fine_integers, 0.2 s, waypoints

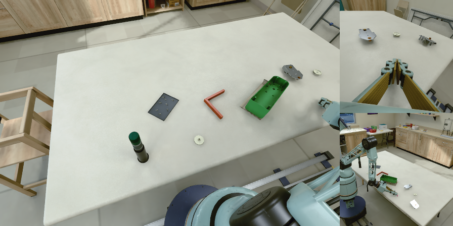R 571 -544 25, 79 -34 -52, -39 -92 0, 1. Base. Head 2 57. Camera 50 213 664, 55 2 -84, 4 -100 0
57060,-54412,2526,25239,-5141,14273,92,0,0,0,435,9886

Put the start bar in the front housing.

57061,-54412,2635,25243,-5145,14258,0,14,-10,0,430,9885
